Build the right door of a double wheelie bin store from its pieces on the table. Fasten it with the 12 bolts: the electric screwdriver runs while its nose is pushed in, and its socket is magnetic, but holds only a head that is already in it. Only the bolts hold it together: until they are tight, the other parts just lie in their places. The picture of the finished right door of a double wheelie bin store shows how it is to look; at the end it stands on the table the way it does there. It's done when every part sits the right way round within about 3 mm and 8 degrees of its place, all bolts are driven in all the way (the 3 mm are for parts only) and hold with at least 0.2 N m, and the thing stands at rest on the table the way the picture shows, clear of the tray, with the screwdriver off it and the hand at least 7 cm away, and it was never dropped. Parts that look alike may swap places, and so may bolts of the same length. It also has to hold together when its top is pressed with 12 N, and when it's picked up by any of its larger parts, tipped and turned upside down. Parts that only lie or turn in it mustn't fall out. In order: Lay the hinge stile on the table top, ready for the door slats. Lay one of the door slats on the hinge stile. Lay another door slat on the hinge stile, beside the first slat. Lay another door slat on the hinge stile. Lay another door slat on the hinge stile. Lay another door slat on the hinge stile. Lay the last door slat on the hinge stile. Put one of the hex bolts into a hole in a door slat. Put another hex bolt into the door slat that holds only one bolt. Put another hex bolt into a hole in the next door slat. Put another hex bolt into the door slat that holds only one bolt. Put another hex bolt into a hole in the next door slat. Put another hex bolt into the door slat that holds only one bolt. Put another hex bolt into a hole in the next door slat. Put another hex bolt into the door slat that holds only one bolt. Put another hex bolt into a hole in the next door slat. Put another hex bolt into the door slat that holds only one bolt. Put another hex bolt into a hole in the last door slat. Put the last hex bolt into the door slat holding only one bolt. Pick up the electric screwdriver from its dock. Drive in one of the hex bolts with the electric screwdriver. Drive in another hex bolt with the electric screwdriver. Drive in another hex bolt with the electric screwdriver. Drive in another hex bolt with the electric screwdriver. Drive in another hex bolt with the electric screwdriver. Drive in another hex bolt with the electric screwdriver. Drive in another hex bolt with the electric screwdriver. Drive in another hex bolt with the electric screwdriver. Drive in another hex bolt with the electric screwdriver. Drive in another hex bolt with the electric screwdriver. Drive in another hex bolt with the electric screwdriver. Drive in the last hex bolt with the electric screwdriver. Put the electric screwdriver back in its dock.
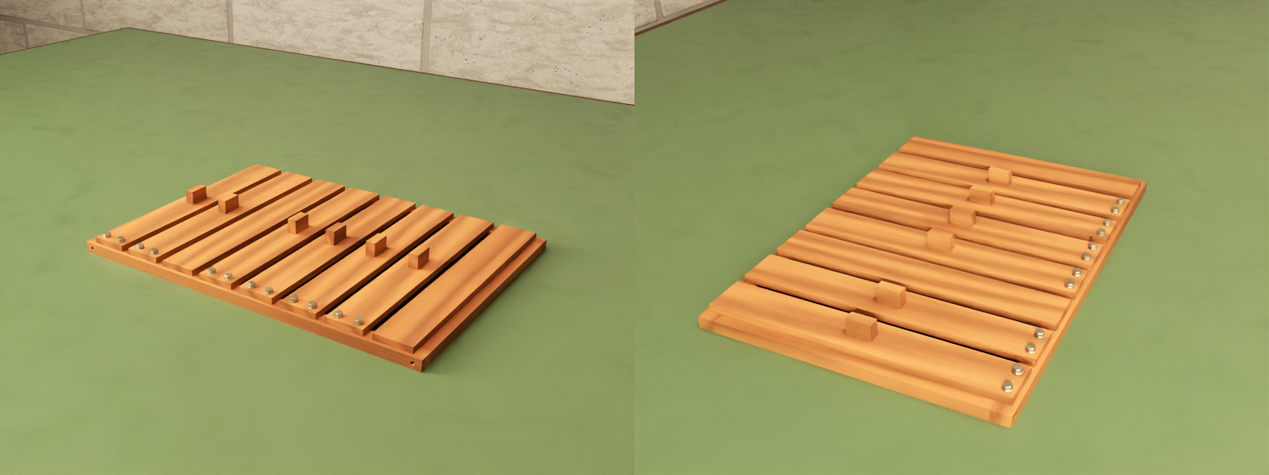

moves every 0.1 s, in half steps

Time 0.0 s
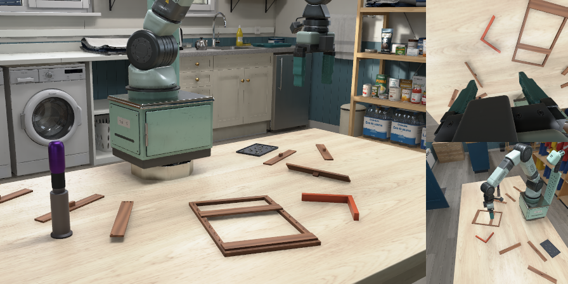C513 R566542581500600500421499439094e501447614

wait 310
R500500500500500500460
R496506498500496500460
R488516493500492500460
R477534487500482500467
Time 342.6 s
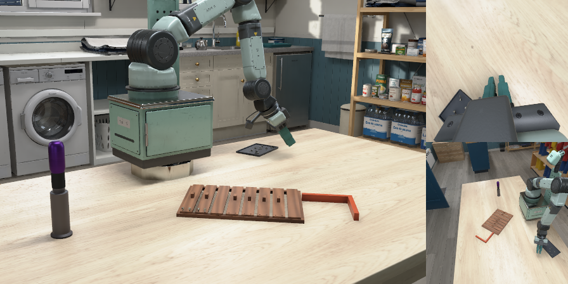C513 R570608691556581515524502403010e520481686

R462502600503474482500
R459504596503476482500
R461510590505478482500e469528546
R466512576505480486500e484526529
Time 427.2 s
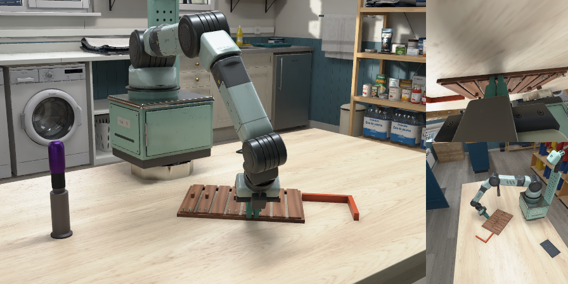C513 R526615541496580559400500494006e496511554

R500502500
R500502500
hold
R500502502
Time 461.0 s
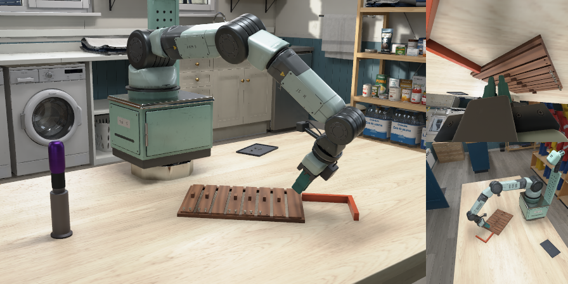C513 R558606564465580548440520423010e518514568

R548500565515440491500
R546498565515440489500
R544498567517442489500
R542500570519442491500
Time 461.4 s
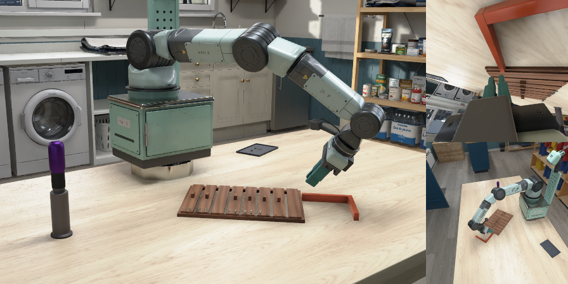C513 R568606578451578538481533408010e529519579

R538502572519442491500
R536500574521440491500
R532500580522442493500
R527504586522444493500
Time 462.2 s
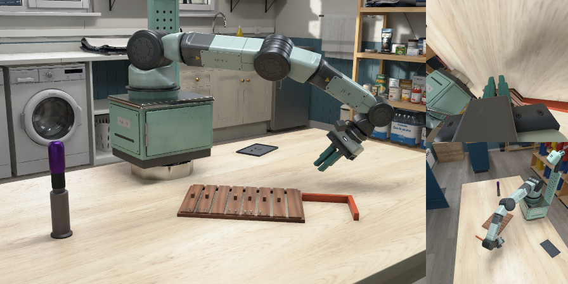C513 R579607613435575514557560444010e544528606

R508502581528444498500
R506502578528446500500
R497500582528444500500
R493496584528444500500
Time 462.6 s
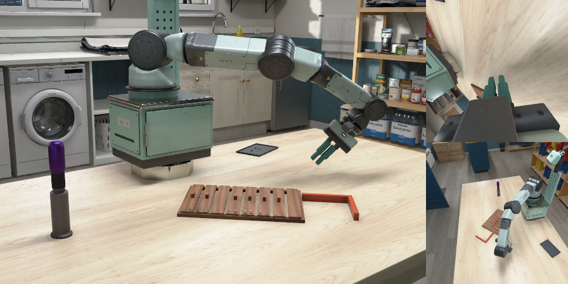C513 R580607631432573501572568486010e547528618

R489496584530446502500
R485496585532446504500
R481496585530446506500e506500544
R479498583530446506500
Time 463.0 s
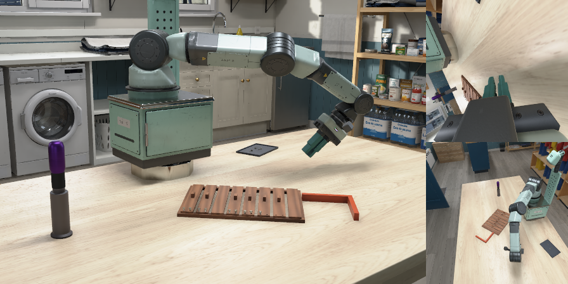C513 R576606650431572489566568532010e548527629

R474502579530446506500
R470502576530446508500
R466500574532448510500
R462500572532448510500
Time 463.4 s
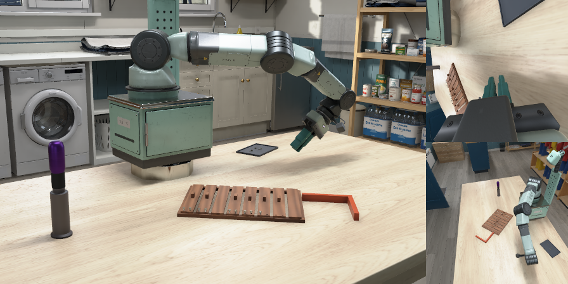C513 R569606667433571478540559570010e549526638

R460500570530448510500
R458498570529446512500
R452500567529446514500
R450502565529448516500
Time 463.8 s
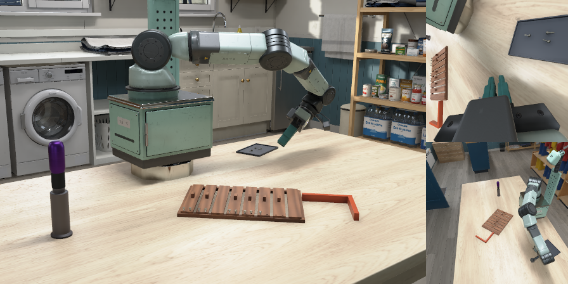C513 R559606682438571467502543590010e548525647

R446504561529446518500
R447504553529448518500e494510528
R447508549529448518500
R445510545527448518500
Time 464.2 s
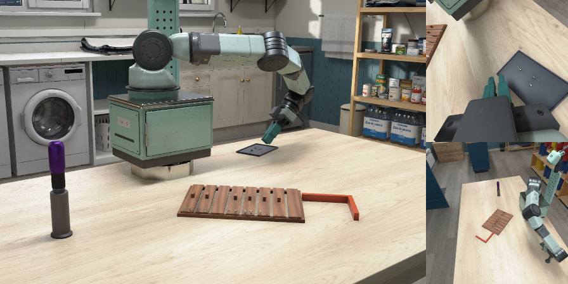C513 R548608693443571459460521589010e547527654

R444512543525450519500
R446512541523454519500
R460510530517468513500
R475508519512478509500
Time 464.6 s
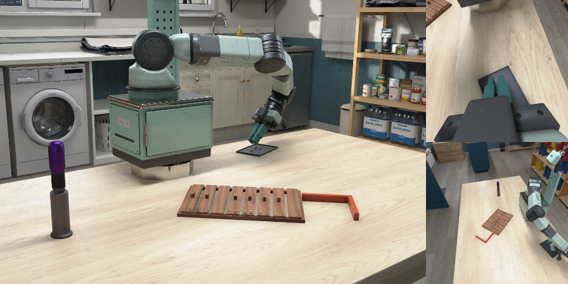C513 R538610701448571453433501575010e545529661

R490504507
hold
R500500500500500500500
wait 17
R500506500
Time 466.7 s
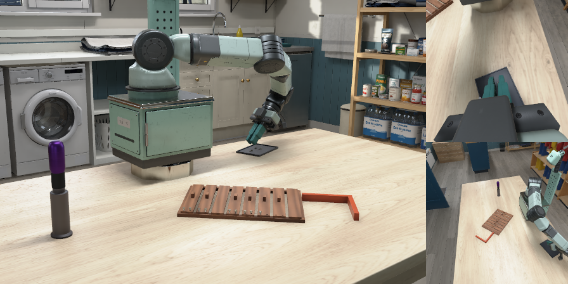C513 R537611702449571452431500573010e545529662

R500516498
R500520498
R500520498498500500500
R500516498
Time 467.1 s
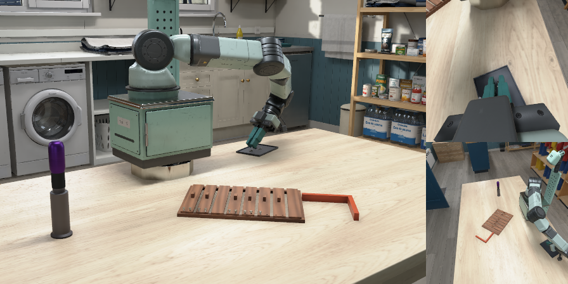C513 R537614701449571452431500573010e544532663

R500514498
R502510500
hold
R500502500
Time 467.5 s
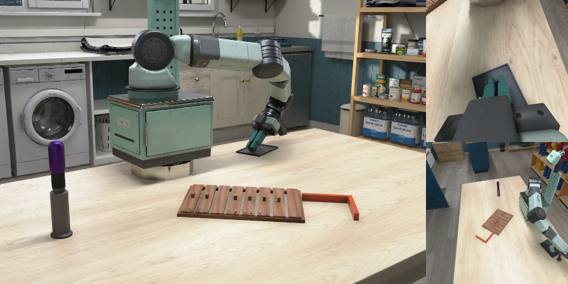C513 R537617701449571451431501573010e544533663

R500502500500500500490
hold
hold
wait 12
R500500498
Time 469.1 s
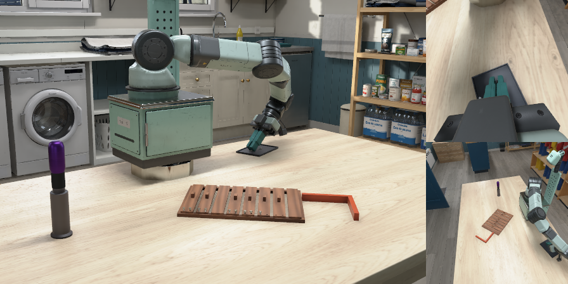C513 R537617701449571451431500573006e544534663

R500496500
R500488498500502500500
R506478492498508498500
R517472483494518494500
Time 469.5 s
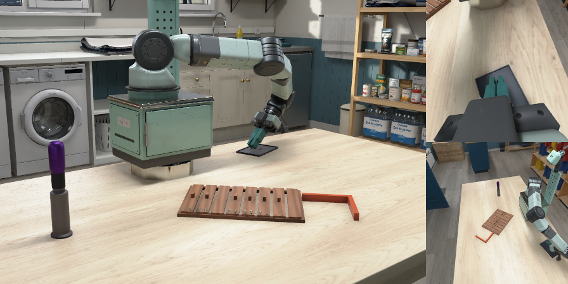C513 R538613700448571453435502576006e545531662

R528470470487532487500e512476457
R536470458483546483500
R539478450481552483500
R541486444479556483500
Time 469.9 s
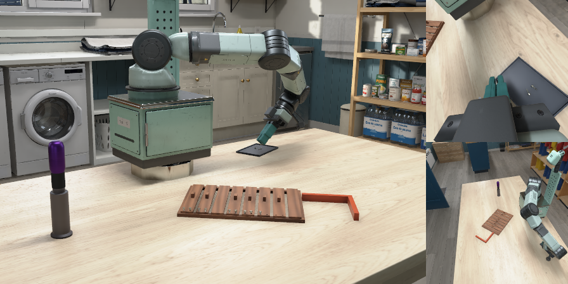C513 R546608690442573463465519592006e548525651

R541492442477556483500
R546494438475558483500
R544498436475556487500
R542500434477556487500
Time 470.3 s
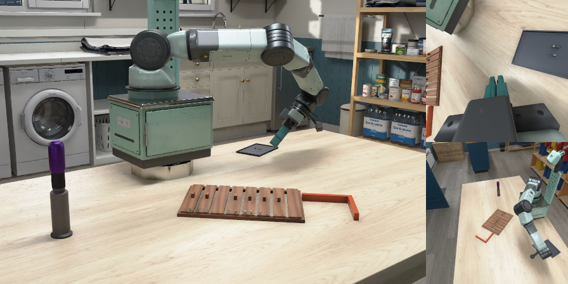C513 R555607677437574476510538592006e549521638

R536500436477556489500
R534500434475556489500
R530498434474556491500e495488444
R528496431474556493500
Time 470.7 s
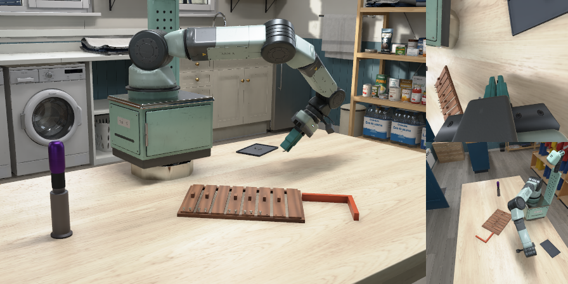C513 R562607662436576489549552570006e548518626

R524496431474558495500
R522498431474558495500
R520500429476558497500
R516500431476556499500
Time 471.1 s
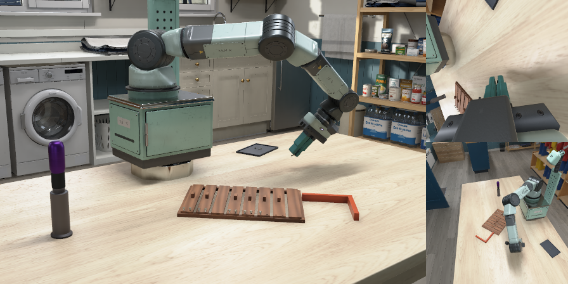C513 R567606647437577503574559531006e546514614

R514500429476556499500
R512502427476556501500
R510502424476558503500
R508502424476558503500
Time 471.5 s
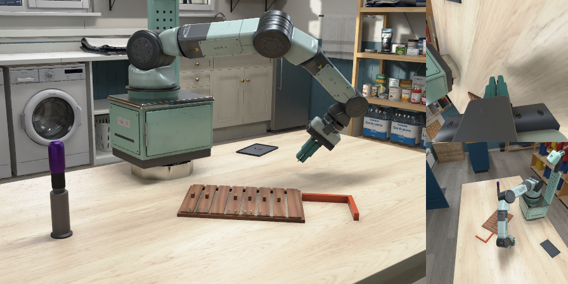C513 R569606630440579516577562486006e542512604

R504502426478556505500
R500502424478558507500
R498502424478558507500
R498500422477558509500
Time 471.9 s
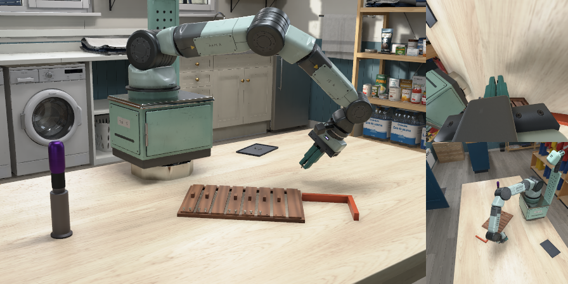C513 R569607614446580527559559444006e537510595

R494498422479558511500
R488498421479558511500e469496452
R484500423481558511500
R482500423481558511500
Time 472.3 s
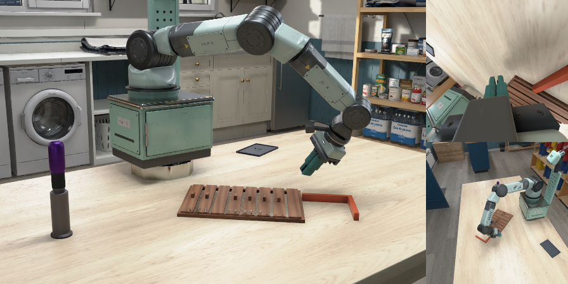C513 R567607597454581538523552417006e531509584

R480502425483558513500
R474502424483560515500
R472502426485558515500
R470502424485558515500
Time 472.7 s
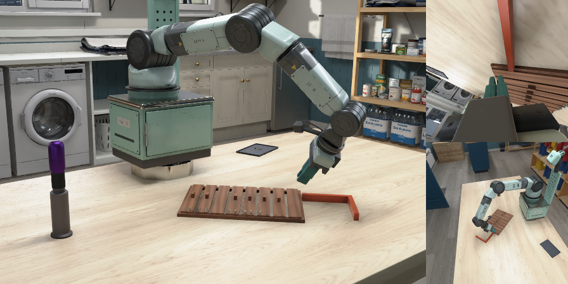C513 R561607580464581546478541411006e524507576

R466500424487558517500
R462500424487560517500
R462504428489558517500
R458506428491560520500
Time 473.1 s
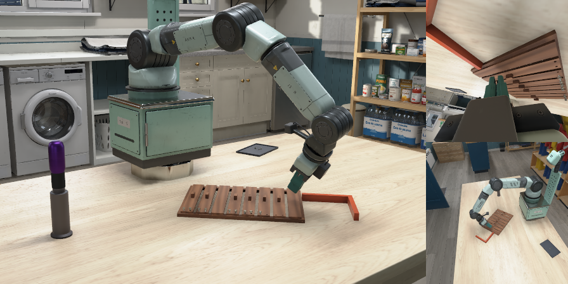C513 R553607564476582552436527428006e516507568

R456504431491558520500
R454502431491558520500
R452502433493560520500
R449504437495558520500
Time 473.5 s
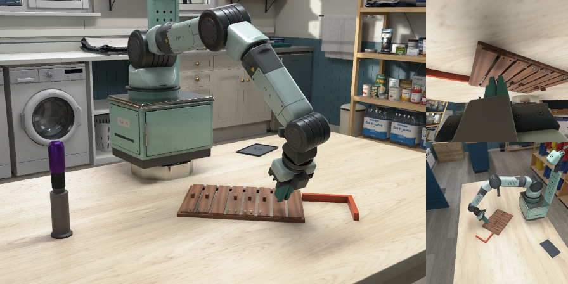C513 R543608549488582556408512463006e508507562

R451508443497552518500
R457512452499546516500
R470516466499532512500
R487518483498516506500
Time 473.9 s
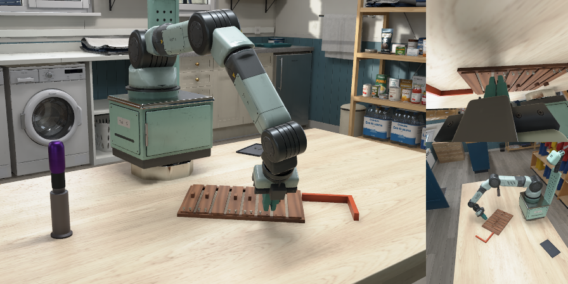C513 R535611540496582557400501492006e501509557

R494518492
R500512498500502500500
hold
hold
R500500500
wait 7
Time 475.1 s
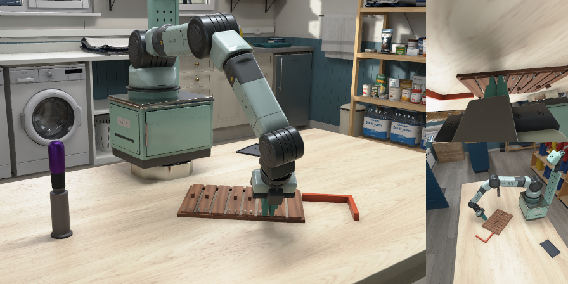C513 R535613539497582557400501494006e501511556

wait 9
R500502500
R500504500
R500506502
R500508502
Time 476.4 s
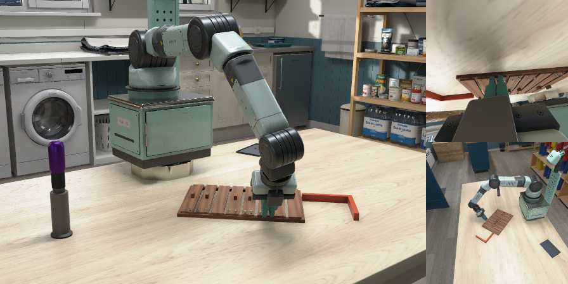C513 R535614540497582557400501494006e501512556

R500506500
R500504498
R500504500
R500504500
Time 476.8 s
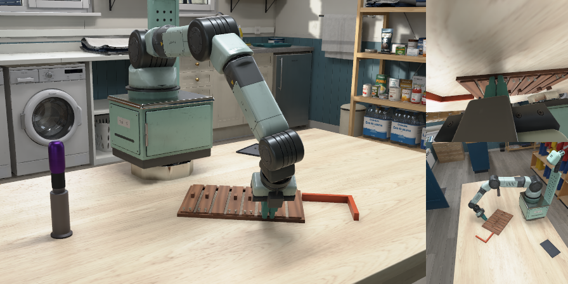C513 R535615539497582557400501494006e501513556

R502504500
hold
R502506502
hold
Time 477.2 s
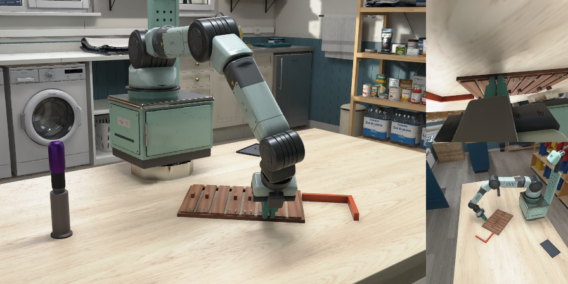C513 R535615539497582557400501494006e501513556

R502508502
hold
hold
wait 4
R502504504
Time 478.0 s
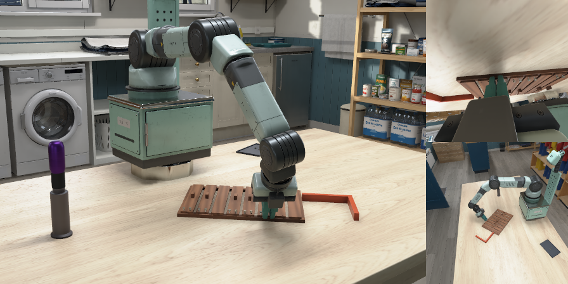C513 R535615539497582557400500494006e501514556

R502502504
R500502504
hold
R500502502
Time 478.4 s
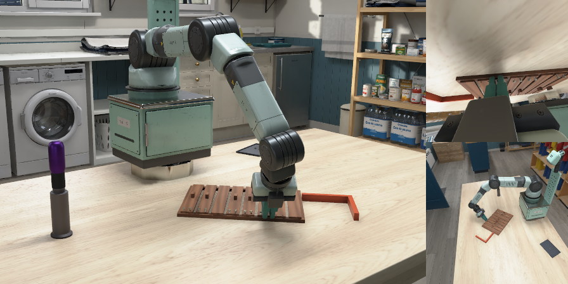C513 R535615540497582557400501494006e501513556

R500502500
R500504500
hold
R500502500
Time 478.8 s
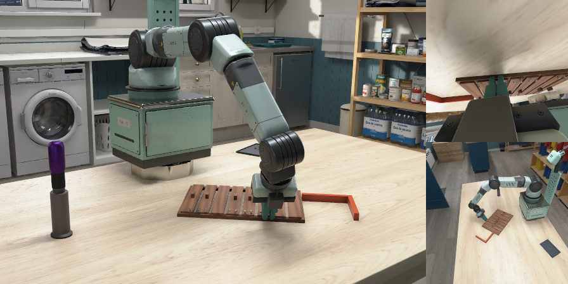C513 R535616540497582557400501494006e501513556

R500502500
hold
hold
hold
